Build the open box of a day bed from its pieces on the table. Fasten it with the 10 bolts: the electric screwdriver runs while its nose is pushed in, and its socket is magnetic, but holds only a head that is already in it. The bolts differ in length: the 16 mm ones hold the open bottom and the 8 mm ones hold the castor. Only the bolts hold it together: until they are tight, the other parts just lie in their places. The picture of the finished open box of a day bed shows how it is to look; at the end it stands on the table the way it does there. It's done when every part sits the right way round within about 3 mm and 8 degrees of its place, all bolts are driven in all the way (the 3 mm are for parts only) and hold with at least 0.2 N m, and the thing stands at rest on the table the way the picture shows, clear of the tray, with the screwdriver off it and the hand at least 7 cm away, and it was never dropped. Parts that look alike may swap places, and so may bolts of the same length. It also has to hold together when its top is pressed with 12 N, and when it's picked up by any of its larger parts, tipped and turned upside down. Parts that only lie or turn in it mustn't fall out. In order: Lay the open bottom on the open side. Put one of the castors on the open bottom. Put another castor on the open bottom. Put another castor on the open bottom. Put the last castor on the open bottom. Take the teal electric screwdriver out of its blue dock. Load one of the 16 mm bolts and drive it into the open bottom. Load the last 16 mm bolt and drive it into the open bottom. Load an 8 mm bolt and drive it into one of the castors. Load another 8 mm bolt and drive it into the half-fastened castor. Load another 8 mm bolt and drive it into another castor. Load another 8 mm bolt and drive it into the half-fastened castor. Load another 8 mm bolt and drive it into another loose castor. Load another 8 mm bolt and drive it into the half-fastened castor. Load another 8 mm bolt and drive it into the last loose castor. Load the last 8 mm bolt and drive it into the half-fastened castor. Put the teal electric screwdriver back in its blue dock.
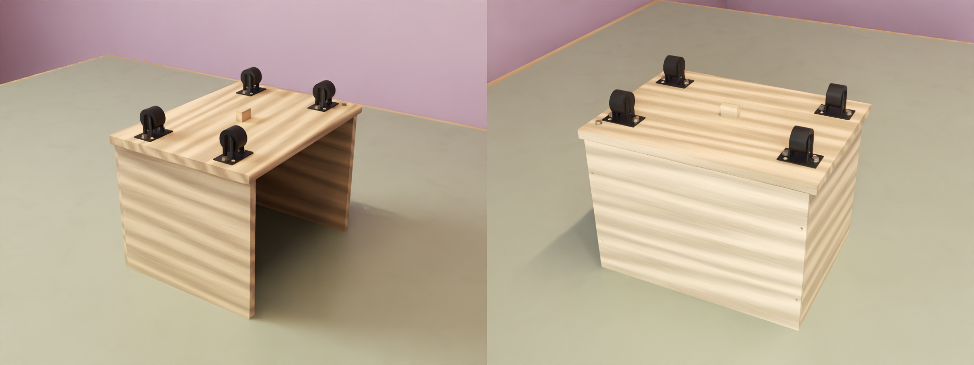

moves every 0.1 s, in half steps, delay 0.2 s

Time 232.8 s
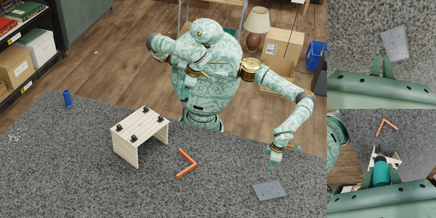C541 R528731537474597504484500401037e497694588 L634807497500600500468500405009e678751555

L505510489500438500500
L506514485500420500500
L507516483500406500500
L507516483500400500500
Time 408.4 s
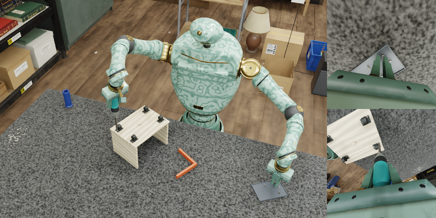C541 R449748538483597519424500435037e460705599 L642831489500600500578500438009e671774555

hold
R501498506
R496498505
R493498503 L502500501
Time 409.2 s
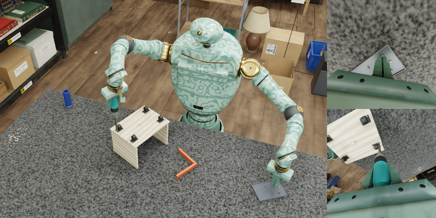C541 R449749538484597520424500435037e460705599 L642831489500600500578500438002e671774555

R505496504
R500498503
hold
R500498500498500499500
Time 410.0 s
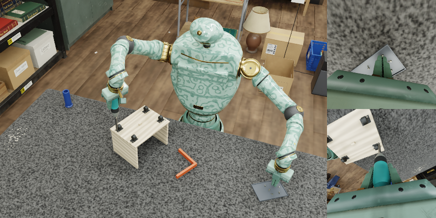C541 R449749538483597520424500435037e459705599 L642831489500600500578500438002e671774555

hold
hold
hold
hold
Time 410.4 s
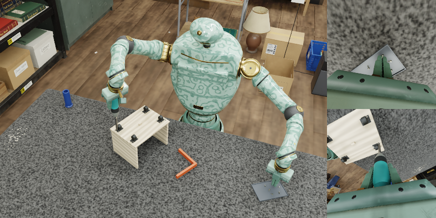C541 R449749538483597519424500435037e459705599 L642831489500600500578500438002e671774555

hold
hold
hold
hold
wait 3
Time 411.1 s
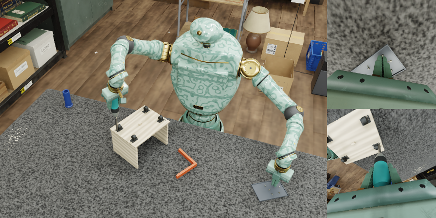C541 R449749538483597519424500435037e459705599 L642831489500600500578500438002e671774555

hold
hold
hold
hold
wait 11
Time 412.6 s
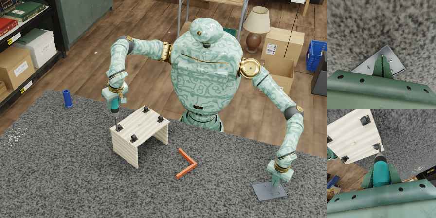C541 R449749538483597519424500435037e459705599 L642831489500600500578500438002e671774555

hold
hold
hold
hold
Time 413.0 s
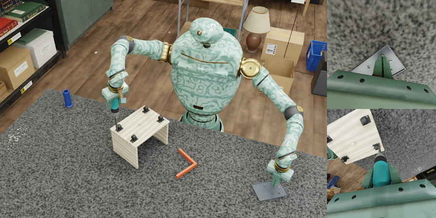C541 R449749538483597519424500435037e459705599 L642831489500600500578500438002e671774555

hold
hold
hold
hold
hold
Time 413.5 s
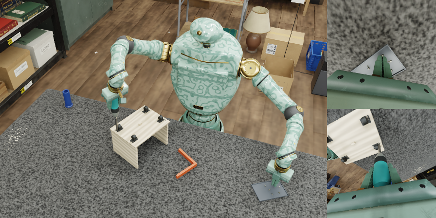C541 R449749538483597519424500435037e459705599 L642831489500600500578500438002e671774555

hold
hold
hold
hold
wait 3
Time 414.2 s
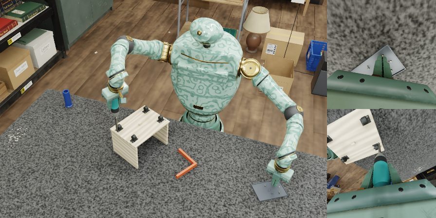C541 R449749538483597519424500435037e459705599 L642831489500600500578500438002e671774555

hold
hold
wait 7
R502500501
R502506501
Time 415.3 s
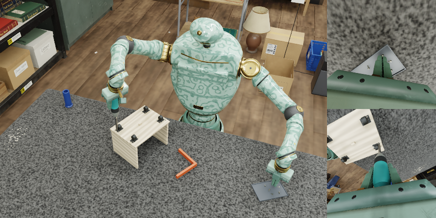C541 R449749538483597519424500435037e459705599 L642831489500600500578500438002e671774555

R500510500
R500512500
R500514500
L500498500
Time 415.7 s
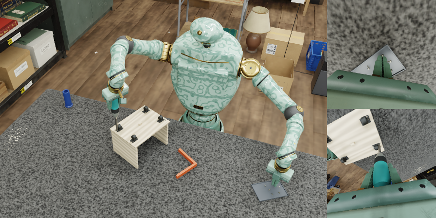C541 R449750539483597519424499435037e459706600 L642831489500600500578500438002e671774555

L500492500
L493480503500498500500
R498510499 L483466507502494504500
L465460514506486509500
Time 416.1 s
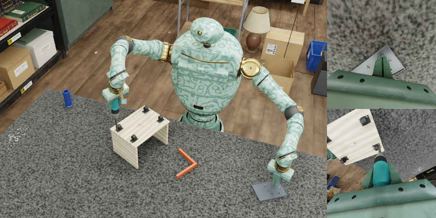C541 R449751538483597519424499435037e458706600 L642829489500600500579500438002e671773555

L444462524513476517500
L423464531518466520500
L408468539522460524500
L398468542526456526500e489504487
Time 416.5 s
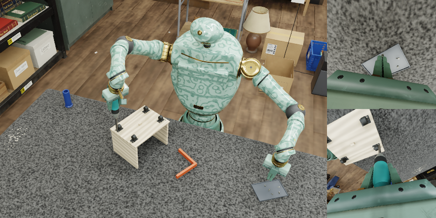C541 R449751538483597519424499435037e458706600 L631821493490599506587512452002e671770553

R500510500 L397470544530456527500
L394470545533456526500
L394466545534458525500
L396468546536460521500
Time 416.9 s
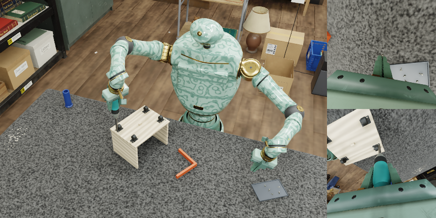C541 R450751538483597519424499435037e458706599 L610815502468593519593534487002e668771551

L397468544539460521500
L395468543540460519500
L395466543543462519500
L394466545544464517500
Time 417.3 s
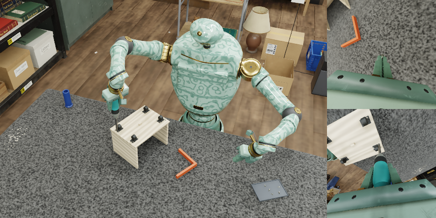C541 R449751538483597518424499435037e458706600 L588808511449580530586546524002e665772548

L396468546547466517500e466528493
L397468544548470515500
R499508502 L397468544549472513500
L397466544552474513500
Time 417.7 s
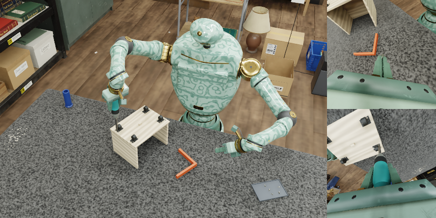C541 R450751538483597518424499435037e458706600 L567801521432562540571540558002e658777546

L398466545553476511500
R499508502 L400464544553478511500
L406462541549482511500
L417464536543486509500
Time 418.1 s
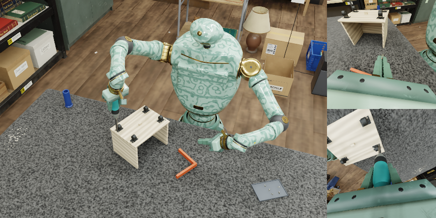C541 R450751538483597518424499435037e458706600 L545794530421540547557519580002e648782545

L432466530533490506500
L449470523519492504500
R499508502 L469478515
L485488507502498501500
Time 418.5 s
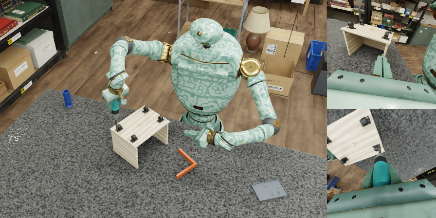C541 R449751538483597518424499435037e458706600 L531787536416525548550501587002e640785544

R499508502 L494494501502500501500
hold
L500500500
hold
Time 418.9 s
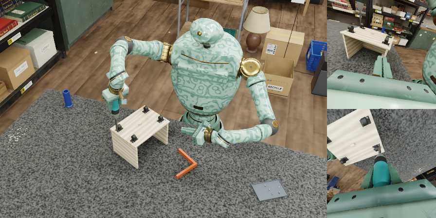C541 R449752538483597518424499435037e458706600 L529785537415523548549500587002e639785543

R499510502
hold
hold
hold
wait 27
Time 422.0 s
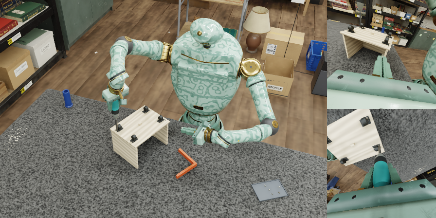C541 R450752538483597518424499435037e458706600 L529785537415523548549500587002e639785543

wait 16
R497492500
R497448498
R498422496
R507434500499498502500
R519466501499494502500
R535484503500490500500
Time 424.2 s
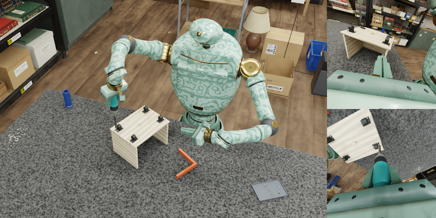C541 R449741538484597519424500435037e464701598 L529785537415523548549500587002e639785543

R558484502500486500500
R582486502500480500500
R595490502500476500500
R600496501501474498500
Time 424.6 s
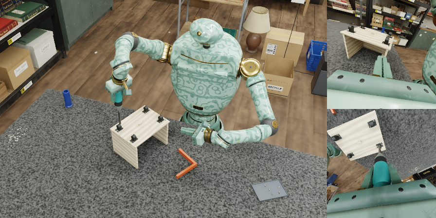C541 R458738538481597517430499429037e466698599 L529785537415523548549500587002e639785543

R600498501501474498500
R602498499500474500500
R603498500500474500500
R603498500500474497500
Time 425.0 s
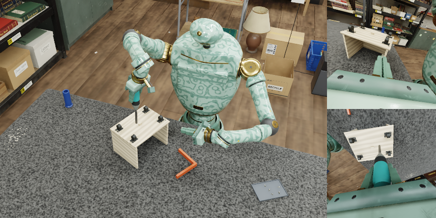C541 R479737538479597514444500417037e471695598 L529785537415523548549500587002e639785543

R603498500500474497500
R602498499500474500500
R600498501500474500500
R598498501500474500500
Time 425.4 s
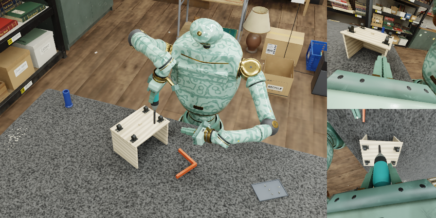C541 R500737537477597509461500408037e480694594 L529785537415523548549500587002e639785543

R591500504500476500500
R578502502498480499500
R559504500498486499500
R534506500501492498500
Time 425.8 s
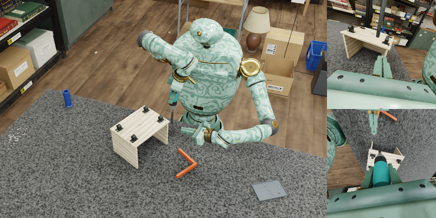C541 R520738538475597505478499402037e490693591 L529785537415523548549500587002e639785543

R516506502
R506504502
R503502502
hold
